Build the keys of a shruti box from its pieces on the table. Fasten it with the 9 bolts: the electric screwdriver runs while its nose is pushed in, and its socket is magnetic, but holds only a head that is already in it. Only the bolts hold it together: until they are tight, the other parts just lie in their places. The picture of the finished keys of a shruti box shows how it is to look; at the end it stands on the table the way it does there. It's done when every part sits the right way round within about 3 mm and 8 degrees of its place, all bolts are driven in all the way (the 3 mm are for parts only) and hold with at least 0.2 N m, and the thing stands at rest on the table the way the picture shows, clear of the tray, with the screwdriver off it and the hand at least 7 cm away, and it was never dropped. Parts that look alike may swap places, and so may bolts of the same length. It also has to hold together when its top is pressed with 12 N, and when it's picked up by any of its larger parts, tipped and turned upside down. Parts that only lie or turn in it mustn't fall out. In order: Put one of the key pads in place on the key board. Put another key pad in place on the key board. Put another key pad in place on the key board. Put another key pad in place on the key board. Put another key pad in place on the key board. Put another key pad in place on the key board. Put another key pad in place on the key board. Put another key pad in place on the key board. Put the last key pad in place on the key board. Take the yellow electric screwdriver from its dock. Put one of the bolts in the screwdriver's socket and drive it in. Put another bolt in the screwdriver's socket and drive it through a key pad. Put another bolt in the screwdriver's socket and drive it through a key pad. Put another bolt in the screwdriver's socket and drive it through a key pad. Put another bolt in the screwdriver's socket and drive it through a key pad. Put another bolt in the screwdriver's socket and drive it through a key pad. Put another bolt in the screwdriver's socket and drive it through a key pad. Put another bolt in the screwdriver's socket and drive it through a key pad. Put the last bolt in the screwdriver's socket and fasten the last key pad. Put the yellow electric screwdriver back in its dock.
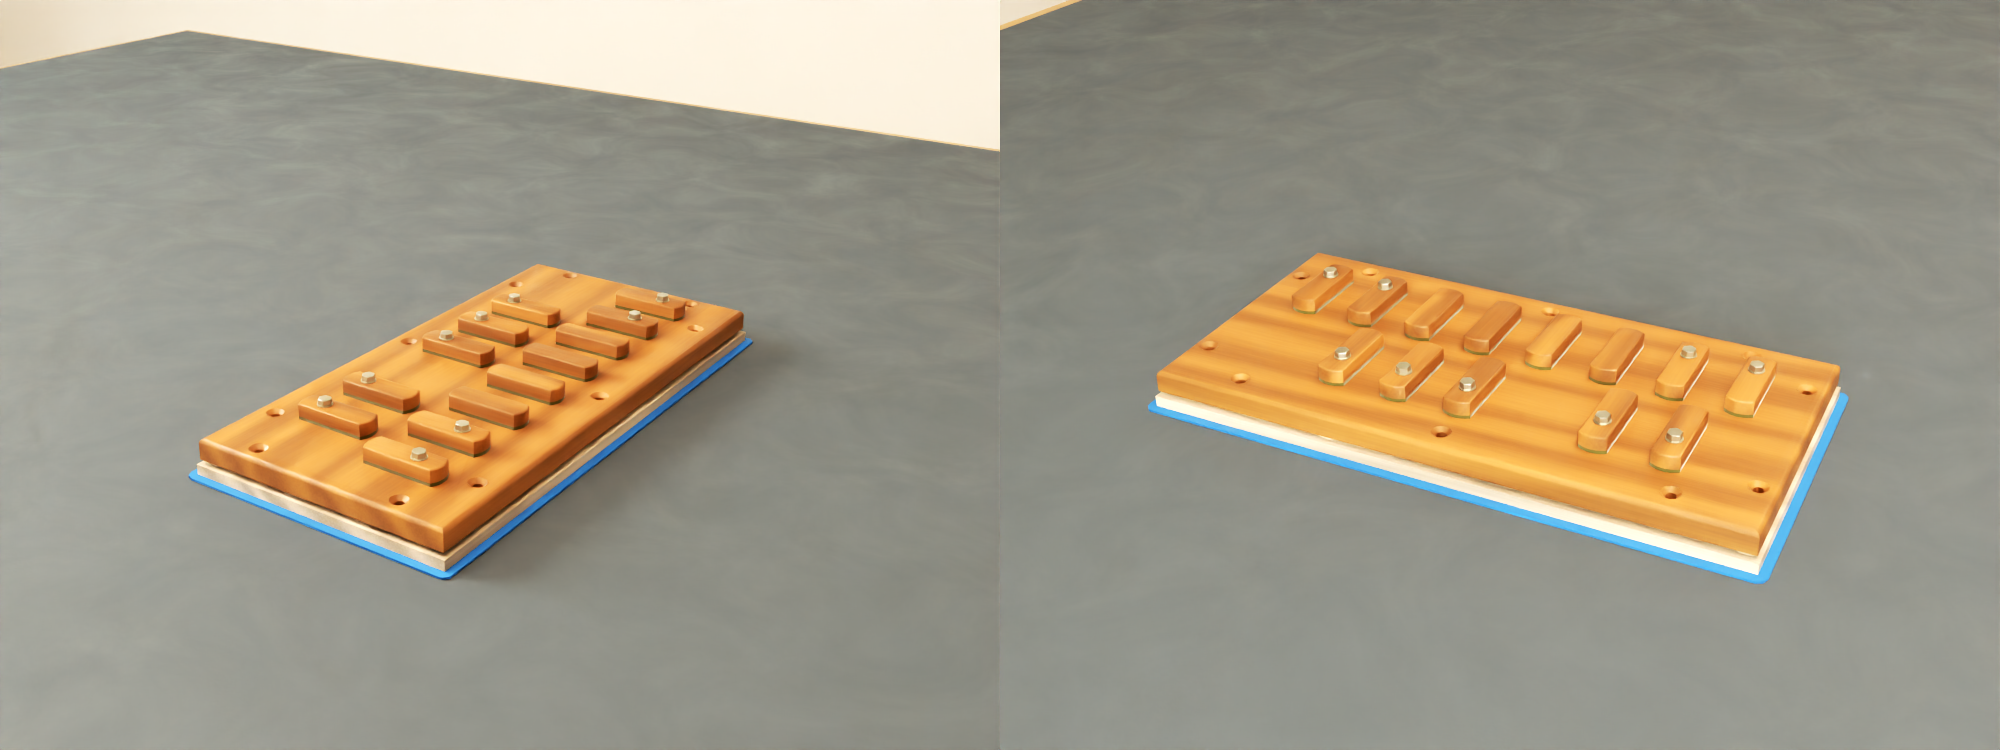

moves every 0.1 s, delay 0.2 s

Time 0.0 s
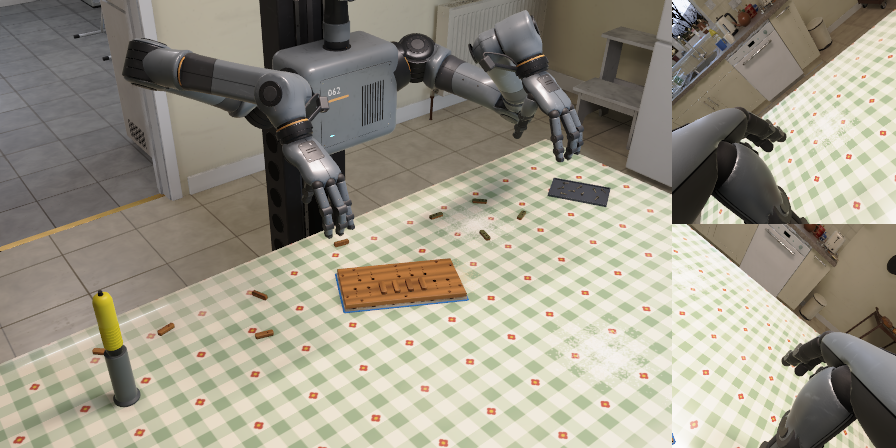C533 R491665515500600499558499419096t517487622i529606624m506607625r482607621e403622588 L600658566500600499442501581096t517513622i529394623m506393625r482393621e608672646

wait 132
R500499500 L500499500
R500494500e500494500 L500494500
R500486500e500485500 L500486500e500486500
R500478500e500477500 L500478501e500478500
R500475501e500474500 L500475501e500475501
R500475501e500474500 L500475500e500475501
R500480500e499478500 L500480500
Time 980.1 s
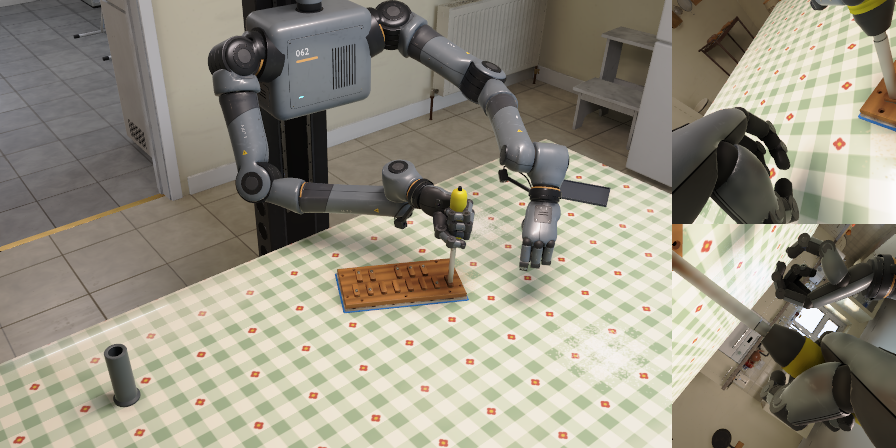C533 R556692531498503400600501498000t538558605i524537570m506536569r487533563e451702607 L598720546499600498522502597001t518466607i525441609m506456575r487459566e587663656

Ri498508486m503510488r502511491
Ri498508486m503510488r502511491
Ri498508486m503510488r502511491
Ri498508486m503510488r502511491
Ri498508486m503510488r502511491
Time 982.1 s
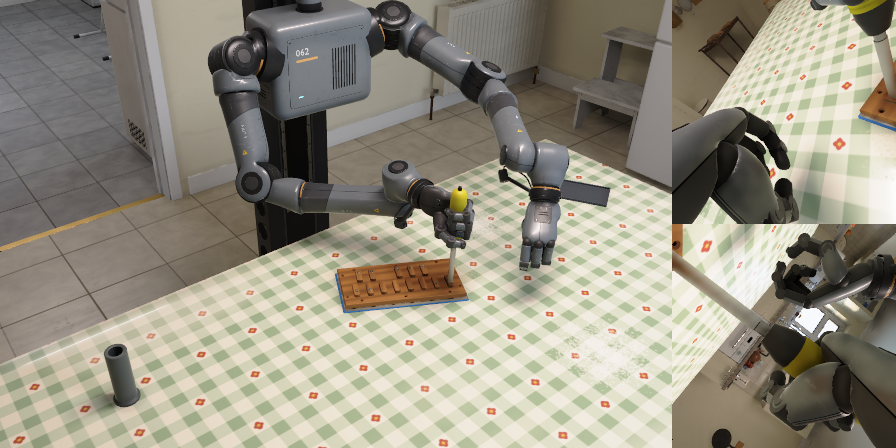C533 R556692531498503400600501498000t538558605i524537570m506536569r487533563e451702607 L598720546499600498522502597001t518466607i525441609m506456575r487459566e587663656

Ri498508486m503510488r502511491
Ri498508486m503510488r502511491
Ri498508486m503510488r502511491
Ri498508486m503510488r502511491
Ri498508486m503510488r502511491
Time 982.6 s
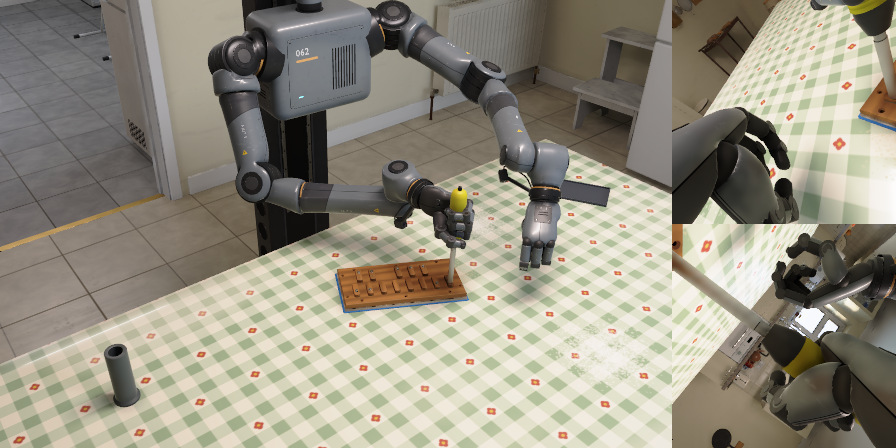C533 R556692531498503400600501498000t538558605i524537570m506536569r487533563e451702607 L598720546499600498522502597001t518466607i525441609m506456575r487459566e587663656

Ri498508486m503510488r502511491
Ri498508486m503510488r502511491
Ri498508486m503510488r502511491
Ri498508486m503510488r502511491
Ri498508486m503510488r502511491
Ri498508486m503510488r502511491
Ri498508486m503510488r502511491
Ri498508486m503510488r502511491
Ri498508486m503510488r502511491
Ri498508486m503510488r502511491
Ri498508486m503510488r502511491
Ri498508486m503510488r502511491
Ri498508486m503510488r502511491
Ri498508486m503510488r502511491
Ri498508486m503510488r502511491
Ri498508486m503510488r502511491
Ri498508486m503510488r502511491
Ri498508486m503510488r502511491
Ri498508486m503510488r502511491
Ri498508486m503510488r502511491
Ri498508486m503510488r502511491
Ri498508486m503510488r502511491
Ri498508486m503510488r502511491
Ri498508486m503510488r502511491
Ri498508486m503510488r502511491
Ri498508486m503510488r502511491
Ri498508486m503510489r502511491
Ri498508486m503510489r502511491
Ri498508486m503510488r502511491
Ri498508486m503510488r502511491
Ri498508486m503510488r502511491
Ri498508486m503510488r502511491
Ri498508486m503510488r502511491
Ri498508486m503510488r502511491
Ri498508486m503510488r502511491
Ri498508486m503510488r502511491
Ri498508486m503510488r502511491
Ri498508486m503510488r502511491
Ri498508486m503510488r502511491
Ri498508486m503510488r502511491
R500504500i498508486m503510488r502511491 L501494501
R500500500i498508486m503510488r502511491 L502482503
R498492499i498508486m503510488r502511491 L504470508500502500500t499502500i500498500
R495483498i498508486m503510488r502511491 L504461514500505500500
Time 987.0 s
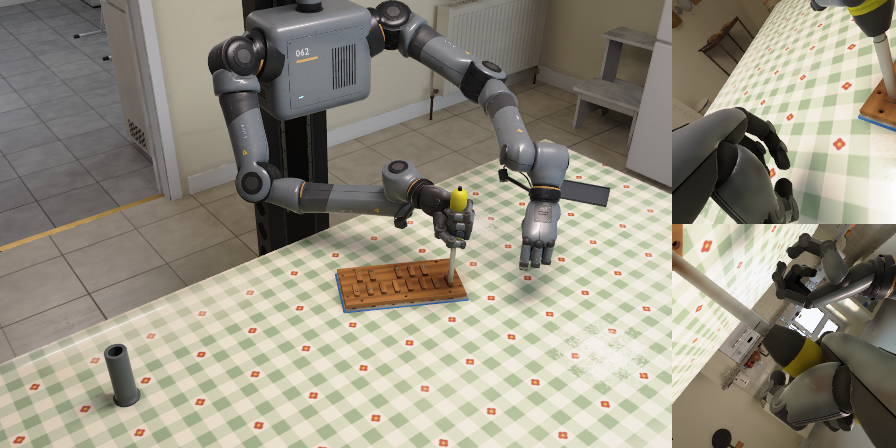C533 R556692531498503400600501498000t538558605i524537570m506536570r487533563e451702607 L598718546499600498522502597001t518466607i525441609m506456575r487459566e589662657

R491468497i498507486m503510488r502511490 L506463523500511500500t500506500i501495500e518483519
R488456496i498507486m503510488r502511490 L507469534500519500500t500506500i500495500
R486450496i498507486m503510488r502511490 L509480542501525501500
R485451495500500500500i498508487m503510488r502511491 L510491545501528501500t500508500i501492500
R483452493i498508487m503510488r502511491 L511498546501529501500t500505500i500495500
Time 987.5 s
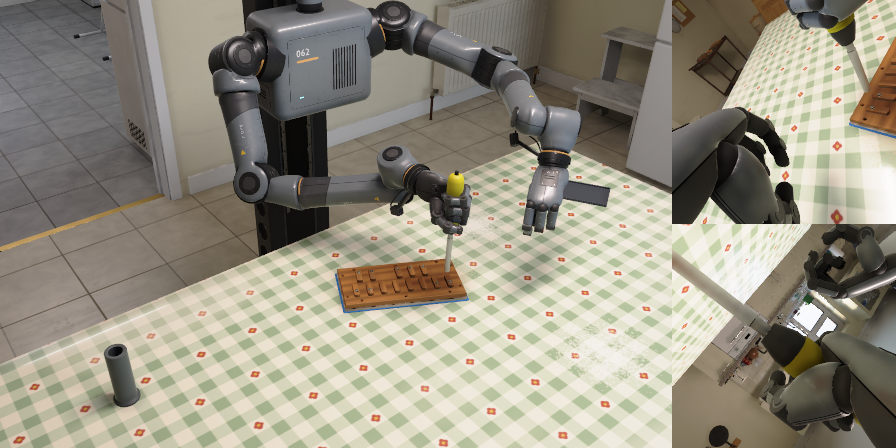C533 R551677529498502400600501498000t538558605i524537570m506536570r487533563e450700603 L602701558500600498542502591009t517472607i526436609m506456575r487459566e598655668

R479455492501501500500i498507486m503510488r502511491 L512502547501528501500t500509501i501491500
R471463490501503500500i498507486m503510488r502511491 L510505542501523501500t500503500i500497500
R461478486500505500500i498507486m503510488r502511491 L507509532501515500500t500507500i501492500
R455490482500507500500i498507486m503510488r502511491 L504509520501507500500t500505500
R451497480501508499500i498507486m503510488r502511490
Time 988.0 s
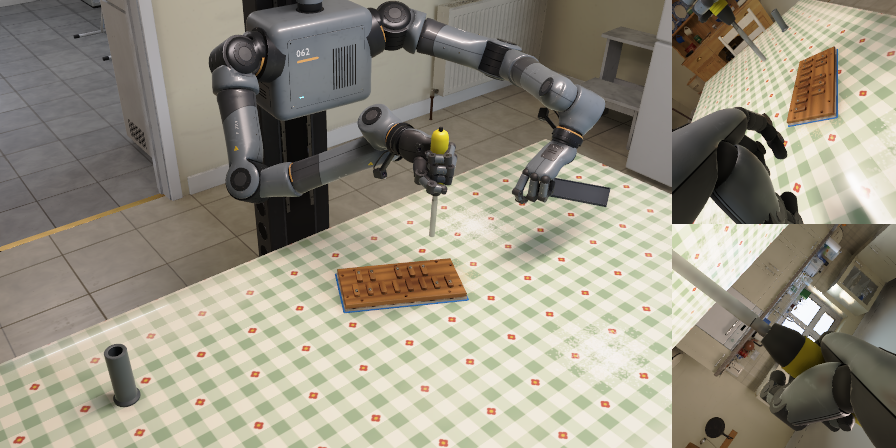C533 R539654524496502400600502496000t538558605i524537570m506536570r487533563e444695596 L607701580499600499578502562022t517481608i526427609m506456575r487459566e602656679

R451498481500508499500i498507486m503510488r502511490 L499501502501501501500i500499500
R452499481500508500500i498507486m503510488r502511490
R453499481501508500500i498507486m503510488r502511491 L500500500500500500500
R454498481501508500500i498508486m503510488r502511491
R454497481500508500500i498508486m503510488r502511491
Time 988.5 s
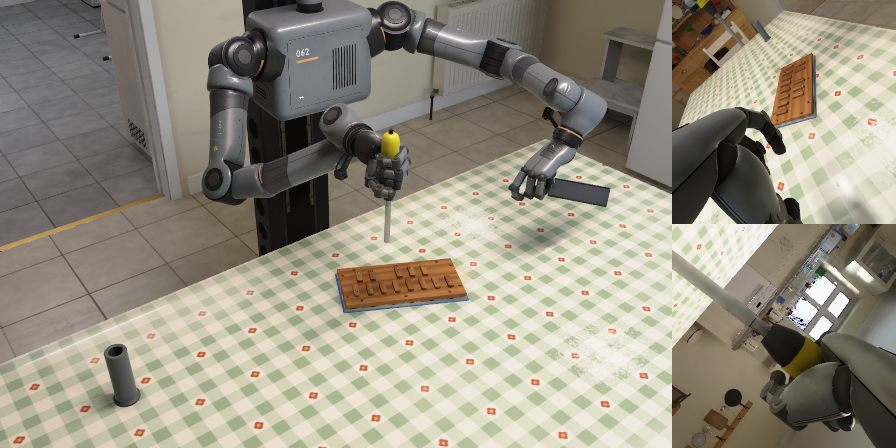C533 R512653514482501402598501482000t538558605i524537570m506536570r487533563e430696597 L608703583498600500581502559030t517485608i527422609m506456575r487459566e602656680

R453497481500508500500i498507486m503510488r502511491 L500500501
R453498482500508500500i498507486m503510488r502511491
R454499483501508500500i498507486m503510488r502511491
R454499482501508500500i498507486m503510488r502511490
R453499481500508500500i498507486m503510488r502511490
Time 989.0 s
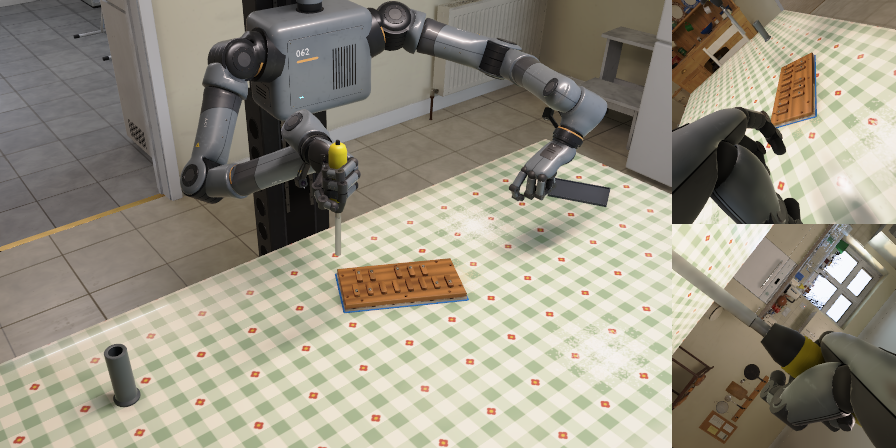C533 R487652504468501405595501468000t538558605i524537570m506536570r487533563e418695600 L608703583498600500581502559030t517485608i527422609m506456575r487459566e602656680

R453501480500508499500i498508486m503510488r502511490
R452502479501508499500i498508487m503510488r502511491
R452501479501508500500i498508487m503510487r502511491
R453500480500508500500i498507487m503510487r502511491
R454499481500508500500i498507486m503510487r502511491
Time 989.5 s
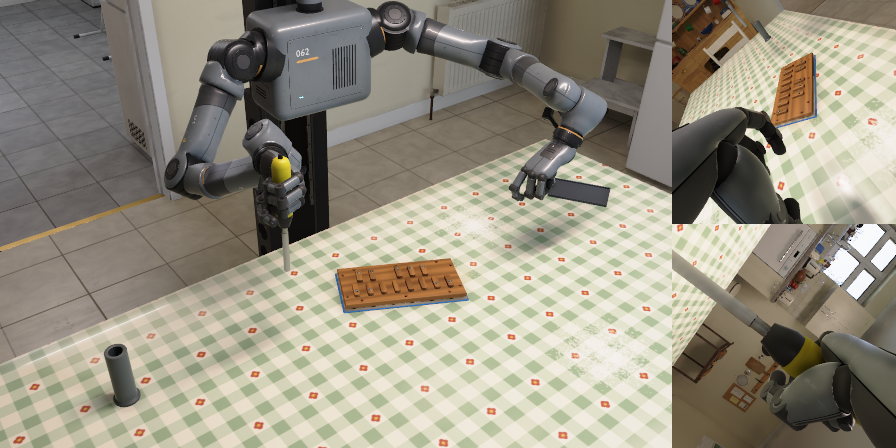C533 R461653493455502411589501455000t538558605i524537570m506536570r487533563e409693602 L608703583498600500581502559030t517485608i527422609m506456575r487459566e602656680

R455500481500508500500i498507486m503510488r502511491
R454499481500508500500i498507486m503510488r502511491
R452499480500508500500i498507486m503510488r502511490
R452499480500507499500i498507486m503510488r502511490
R452500480501507499500i498507486m503510488r502511490
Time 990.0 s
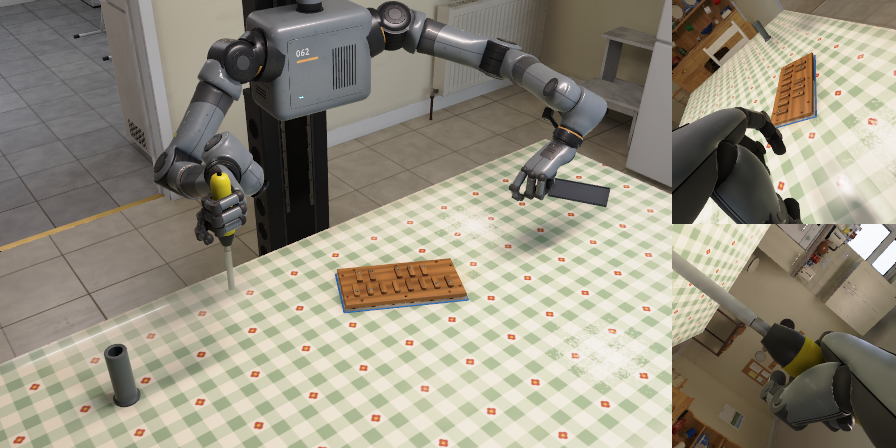C533 R435653482442501418582501442000t538558605i524537570m506536569r487533563e404690602 L608703583498600500581502559030t517485608i527422609m506456575r487459566e602656680

R453499481501508500500i498507486m503510488r502511491
R453497482500508500500i498507486m503510489r502511491
R453497483500507500500i498507486m503510489r502511491
R453498482500507500500i498507486m503511489r502511490
R456503483500507499500i498507486m503511489r502511490
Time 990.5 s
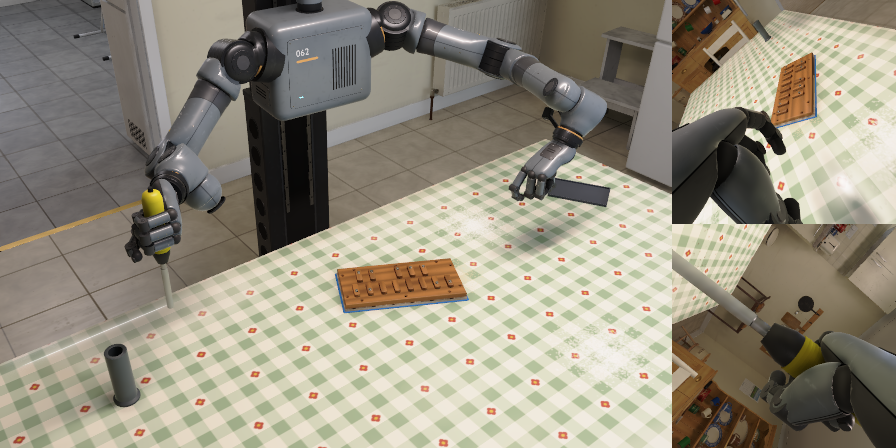C533 R409653472431501427573501431000t538558605i524537570m506535569r487533563e401685599 L608703583498600500581502559030t517485608i527422609m506456575r487459566e602656680

R459511484500505499500i498507486m503511489r502511490
R470521488500503500500i498507486m503511489r502511490
R486528495i498507486m503511489r502511490
R497532500i498507486m503511490r502511490
R501532502i498507486m503511490r502511490
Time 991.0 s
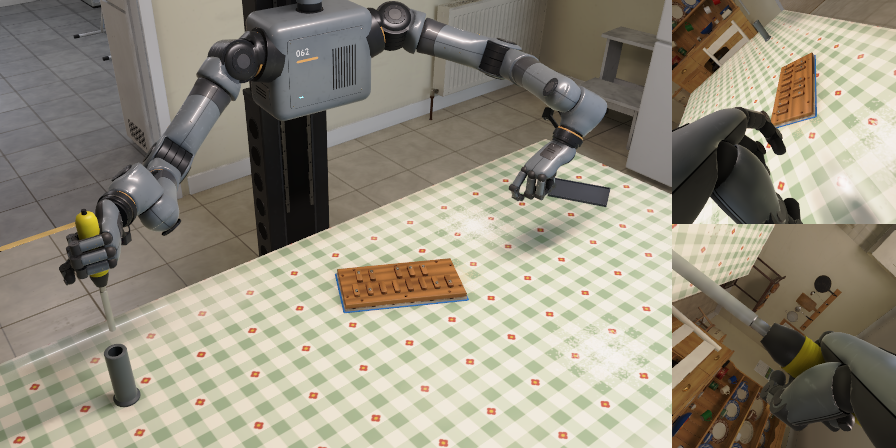C533 R387660464425501434566501425000t538558605i524537570m506535569r487533563e404685597 L608703583498600500581502559030t517485608i527422609m506456575r487459566e602656680

R501531501i498507486m503511490r502511490
R501532500i498507486m503511489r502511490
R500533499i498507486m503510489r502511490
R499534499i498507486m503510489r502511490
R500531500i498507486m503510489r502511490
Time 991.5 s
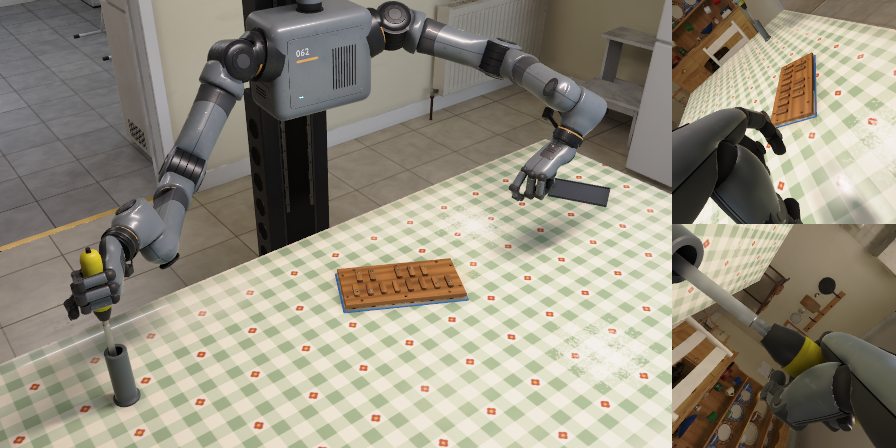C533 R387677464425500434566501425000t538558605i524537570m506536570r487533563e412692599 L608703583498600500581502559030t517485608i527422609m506456575r487459566e602656680

R500530501i498507486m503510489r502511490
R501522502501500499500i498507486m503510489r502511490
R502511501i498507486m503510489r502511490
Ri498507486m503510489r502511490
Ri498507486m503510489r502511490
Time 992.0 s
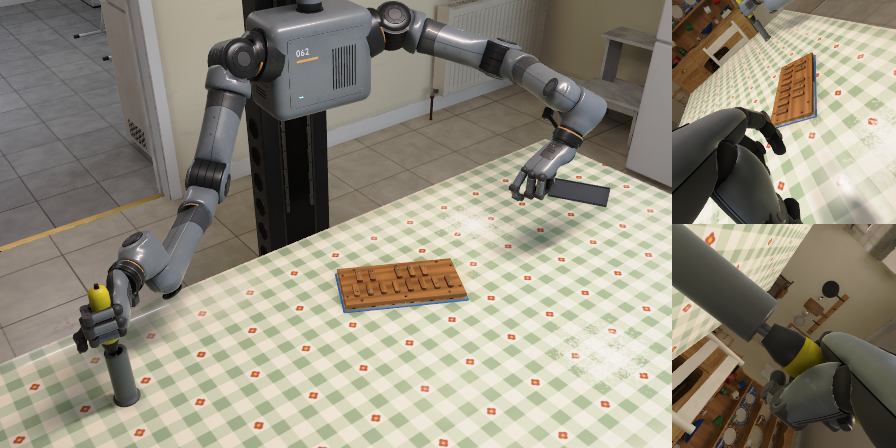C533 R388693464425501434566501425000t538558605i524537570m506536570r487533563e424696599 L608703583498600500581502559030t517485608i527422609m506456575r487459566e602656680

Ri498507486m503510489r502511490
Ri498507486m503510489r502511490
Ri498507486m503510489r502511490
Ri498507486m503510489r502511490
Ri498507486m503510489r502511490
Ri498507486m503510489r502511490
Ri498507486m503510488r502511490
Ri498507486m503510488r502511490
Ri498507486m503510488r502511490
Ri498507486m503510489r502511490
Ri498507486m503511489r502511490
Ri498507486m503511490r502511490
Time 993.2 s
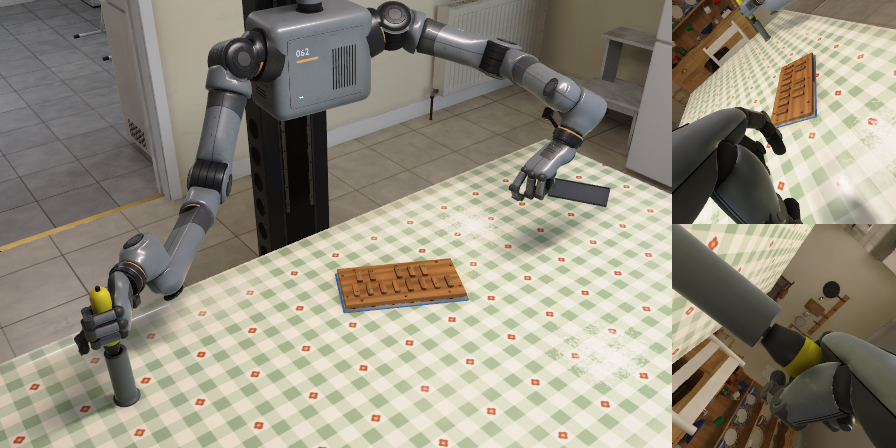C533 R387693464425501434566501425000t538558605i524537570m506535569r487533563e424696599 L608703583498600500581502559030t517485608i527422609m506456575r487459566e602656680

Ri498507486m503511490r502511490
Ri498507486m503511490r502511490
Ri498507486m503511490r502511490
Ri498507486m503511490r502511490
Ri498507486m503511490r502511490
Ri498507486m503511489r502511491
Ri498507486m503511489r502511491
Ri498507486m503510489r502511491
Ri498507486m503510489r502511490
Ri498507486m503510489r502511490
Ri498507486m503510489r502511490
Ri498507486m503510489r502511490
Ri498507486m503510489r502511490
Ri498507486m503510489r502511490
Ri498507486m503510489r502511490
Ri498507486m503510489r502511490
Ri498507486m503510489r502511490
Ri498507486m503510489r502511490
Ri498507486m503510489r502511490
Ri498507486m503510489r502511490
Ri498507486m503510489r502511490
Ri498507486m503510489r502511490
Ri498507486m503510489r502511490
Ri498507486m503510489r502511490
Ri498507486m503510489r502511490
Ri498507486m503511489r502511490
Ri498507486m503511489r502511490
Ri498507486m503511489r502511490
Ri498507486m503511490r502511490
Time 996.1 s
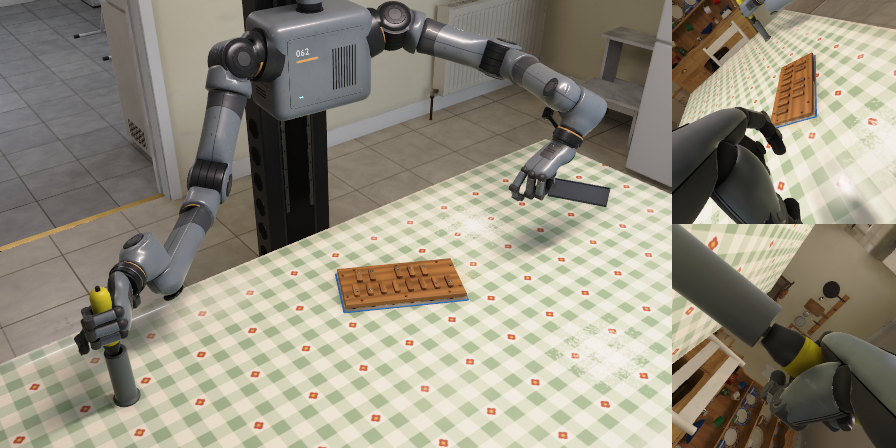C533 R387693464425501434566501425000t538558605i524537570m506536569r487533563e424696599 L608703583498600500581502559030t517485608i527422609m506456575r487459566e602656680

Ri498507486m503511490r502511490
Ri498507486m503511490r502511490
Ri498507486m503511490r502511490
Ri498507486m503511490r502511490
Ri498507486m503511490r502511490
Ri498507486m503511490r502511490
Ri498507486m503511490r502511490
Ri498507486m503511489r502511490
Ri498507486m503511489r502511490
Ri498507486m503510489r502511490
Ri498507486m503510489r502511490
Ri498507486m503510489r502511490
Ri498507486m503510489r502511490
Ri498507486m503510489r502511490
Ri498507486m503510489r502511490
Ri498507486m503511489r502511490
Ri498507486m503511489r502511490
Ri498507486m503511489r502511490
Ri498507486m503511490r502511490
Ri498507486m503511490r502511490
Ri498507486m503511490r502511490
Ri498507486m503511490r502511490
Ri498507486m503511490r502511490
Ri498507486m503511490r502511490
Ri498507486m503511489r502511490
Ri498507486m503511489r502511490
Ri498507486m503511489r502511490
Ri498507486m503511489r502511490
Ri498507486m503511489r502510489
Ri498507486m503511489r502510489
Ri498507486m503511489r502511490
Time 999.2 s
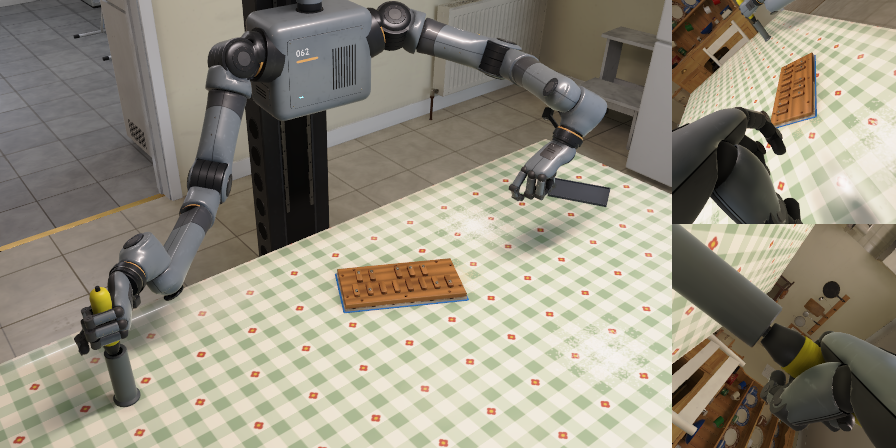C533 R387693464425501434566501425000t538558605i524537570m506536569r487533563e424696599 L608703583498600500581502559030t517485608i527422609m506456575r487459566e602656680

Ri498507486m503511489r502511490
Ri498507486m503510489r502511490
Ri498507486m503510489r502511490
Ri498507486m503510489r502511490
Ri498507486m503511489r502511490
Ri498507486m503511489r502511490
Ri498507486m503511489r502511490
Ri498507486m503511489r502511490
Ri498507486m503511489r502511490
Ri498507486m503511489r502511490
Ri498507486m503511489r502511490
Ri498507486m503511489r502511490
Ri498507486m503511490r502511490
Ri498507486m503511490r502511490
Ri498507486m503511490r502511490
Ri498507486m503511489r502511491
Ri498507486m503510489r502511491
Ri498507486m503510489r502511491
Ri498507486m503510489r502511490
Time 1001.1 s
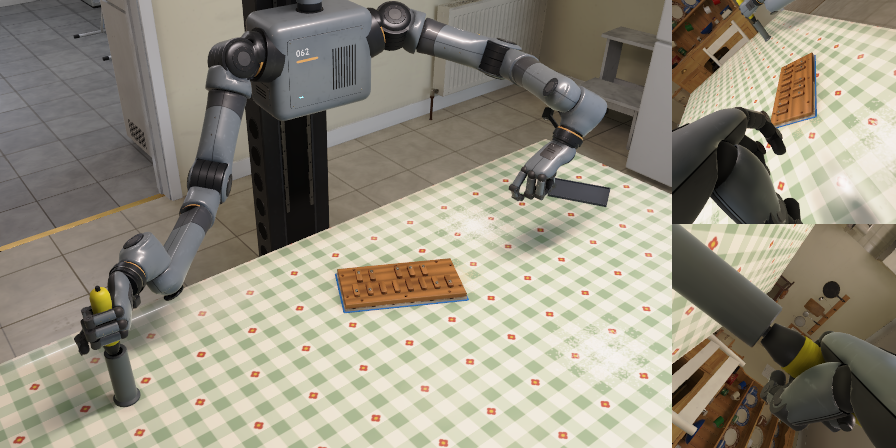C533 R387693464425501434566501425000t538558605i524537570m506536570r487533563e424696599 L608703583498600500581502559030t517485608i527422609m506456575r487459566e602656680

Ri498507486m503510489r502511490
Ri498507486m503510489r502511490
Ri498507486m503511489r502511490
Ri498507486m503511489r502511490
Ri498507486m503511489r502511490
Ri498507486m503511490r502511490
Ri498507486m503511490r502511490
Ri498507486m503511490r502511490
Ri498507486m503511490r502511490
Ri498507486m503511490r502511490
Ri498507486m503511490r502511490
Ri498507486m503511490r502511490
Ri498507486m503511490r502511490
Ri498507486m503511490r502511490
Ri498507486m503511490r502511490
Ri498507486m503511490r502511490
Ri498507486m503511490r502511490
Ri498507486m503511489r502511490
Ri498507486m503511489r502511490
Ri498507486m503510489r502511490
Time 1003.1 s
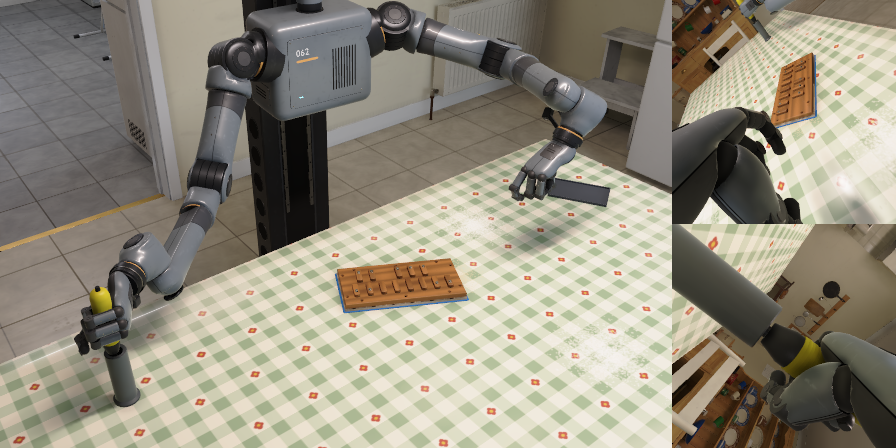C533 R387693464425501434566501425000t538558605i524537570m506536570r487533563e424696599 L608703583498600500581502559030t517485608i527422609m506456575r487459566e602656680

R501500501i498507486m503510489r502511490
R502500502i498507486m503510489r502511490
R503501502i498507486m503511489r502511490
R502503501i498507486m503511489r502511490
R501504501i498507486m503511489r502511490
R500504500i498507486m503511489r502510490
R500503500i498507486m503511490r502510490
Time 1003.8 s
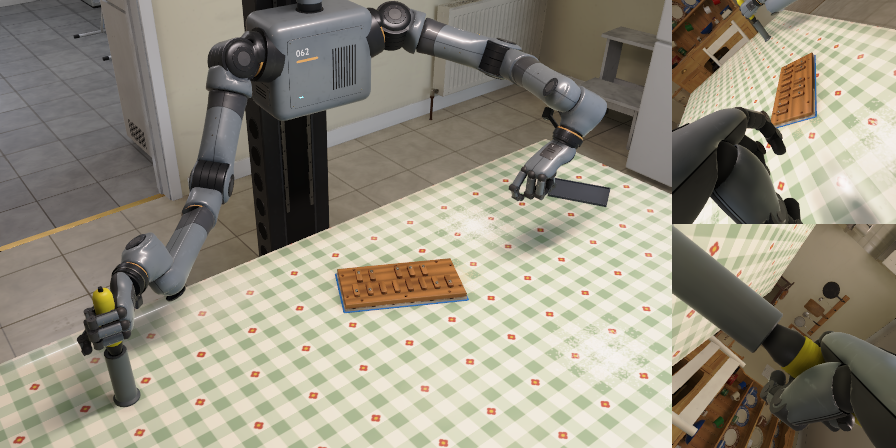C533 R388694464425501434566501425000t538558605i524537570m506536569r487533563e426697599 L608703583498600500581502559030t517485608i527422609m506456575r487459566e602656680

R501504500i498507486m503511490r502510489
R501505500i498507486m503511490r502510489
R501506500i498507486m503511490r502511490
R500499501i498507486m503511490r502511490
R501499501i498507486m503511490r502511490
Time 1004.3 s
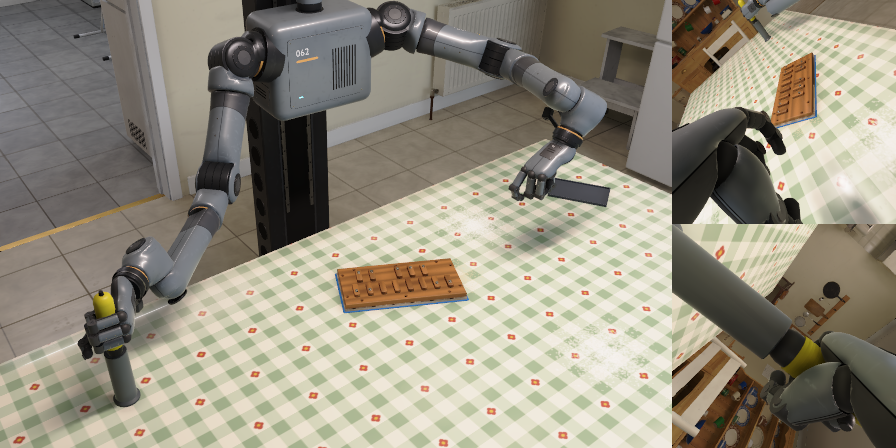C533 R388696464425501434566501425000t538558605i524537570m506536569r487533563e429697598 L608703583498600499581502559030t517485608i527422609m506456575r487459566e602656680

R501499500i498507486m503511490r502511490
Ri498507486m503511490r502511490
Ri498507486m503511490r502511490
Ri498507486m503511490r502511490
Ri498507486m503511490r502511490
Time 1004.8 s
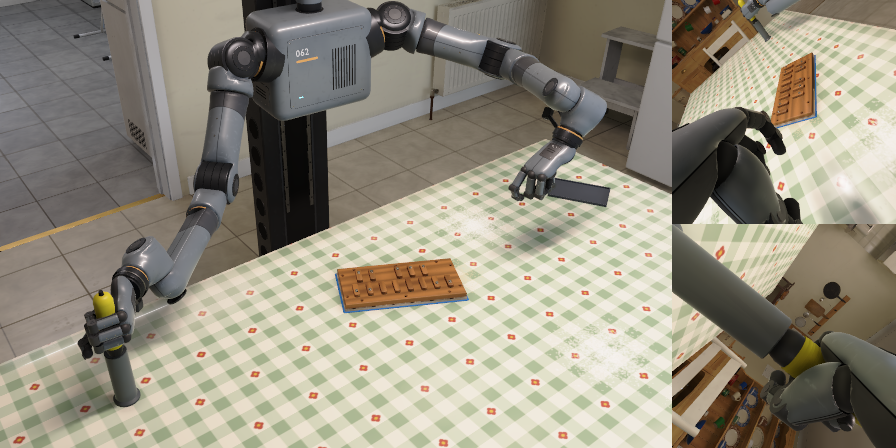C533 R388695464425501434566501425000t538558605i524537570m506536569r487533563e428697599 L608703583498600500581502559030t517485608i527422609m506456575r487459566e602656680

Ri498507486m503511490r502511490
R501500501500500500500t499505498i500503497m500501498r500501499
Rt499496506i499500516m500501506r500501502
Rt493470519i500514543m500514534r500502521
Rt487445520i503547554m500542551r498530550
Rt481441510i505564542m500561546r495564553
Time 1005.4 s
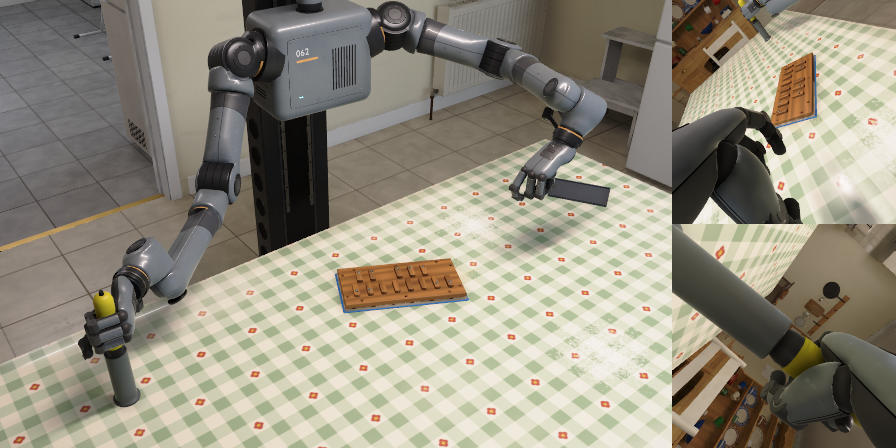C533 R388696464425501434566501425000t538555609i524537576m506535574r488532567e429697599 L608703583498600500581502559030t517485608i527422609m506456575r487459566e602656680

Rt487459501i505554514m500554524r495566536
Rt490477496i503529497m500536504r496545509
Rt495489497i501511497m500517499
Ri501506498m500509499r499510498
hold
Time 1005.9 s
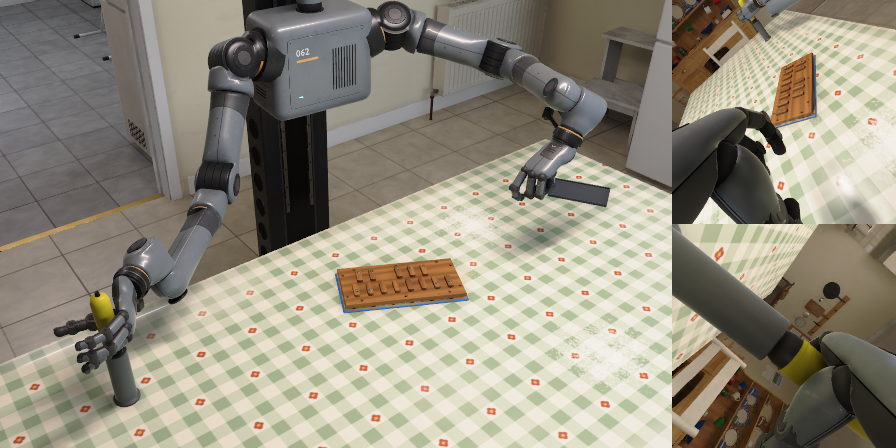C533 R389695464425501434566501425093t519491623i529601625m506601625r483598623e428697599 L608703583498600500581502559030t517485608i527422609m506456575r487459566e602656680

R502500501t499501500i500499500m500499500r500504499
R507499507i500499500
R513499513t500499500i500502500m500501500r500501500
R518498517m500502500
R524496520
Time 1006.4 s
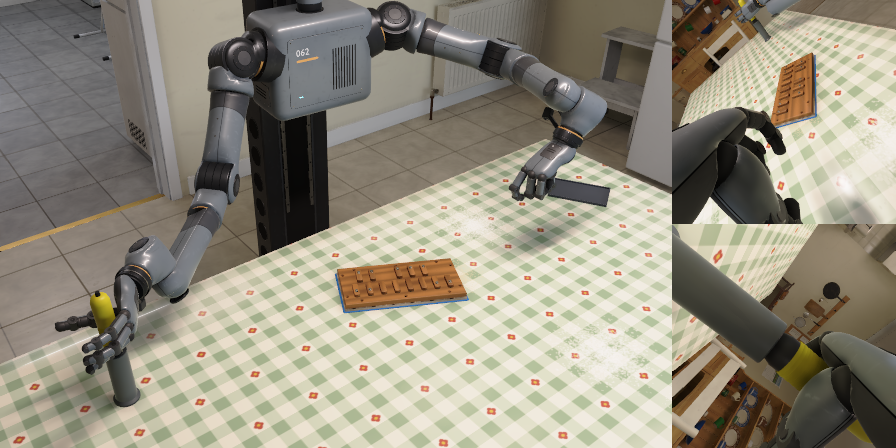C533 R390695466425501434566502425096t517489622i529601625m506605625r482605621e426700602 L608703583498600500581502559030t517485608i527422609m506456575r487459566e602656680

R531495525
R536494529
R537493531
R534491530
R528492525
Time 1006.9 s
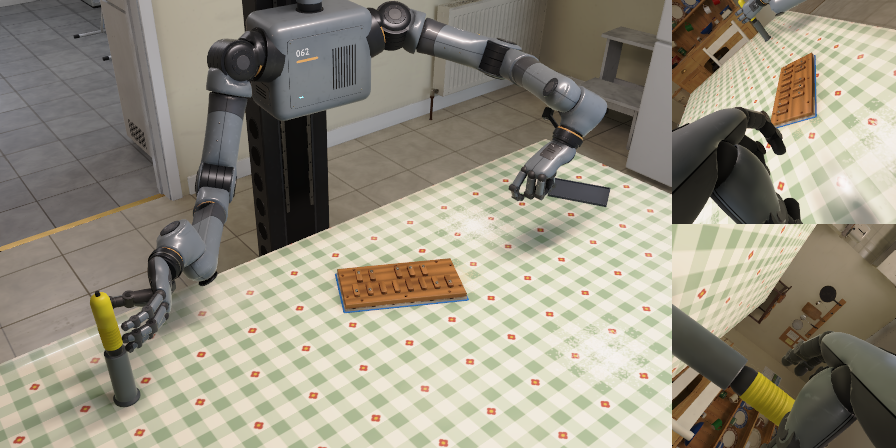C533 R406693479425501434566501425096t517487622i529606623m506607625r482607621e426707616 L608703583498600500581502559030t517485608i527422609m506456575r487459566e602656680

R520495518
R510498509
hold
hold
hold
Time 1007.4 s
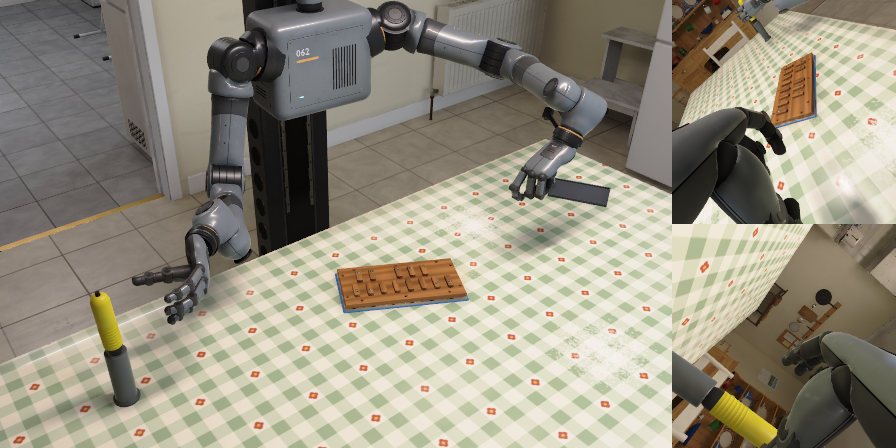C533 R417691489425501434566502425096t517487622i529606623m506607625r482607621e428710622 L608703583498600500581502559030t517485608i527422609m506456575r487459566e602656680

hold
hold
hold
hold
hold
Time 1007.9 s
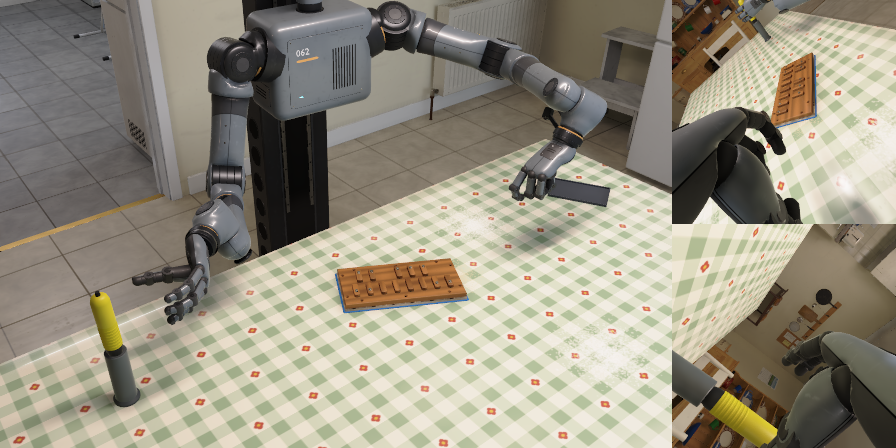C533 R417691489425501434566501425096t517487622i529606623m506607625r482607621e428710622 L608703583498600499581502559030t517485608i527422609m506456575r487459566e602656680

hold
hold
hold
hold
hold
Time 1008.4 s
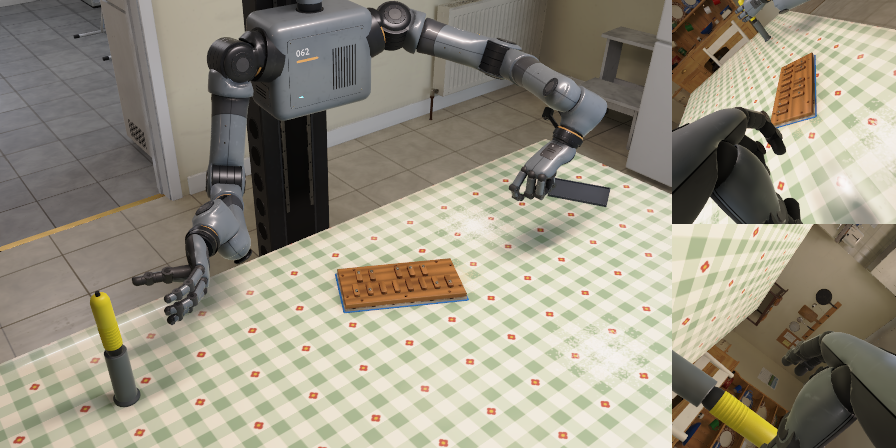C533 R417691489425501434566501425096t517487622i529606623m506607625r482607621e428710622 L608703583498600500581502559030t517485608i527422609m506456575r487459566e602656680

done
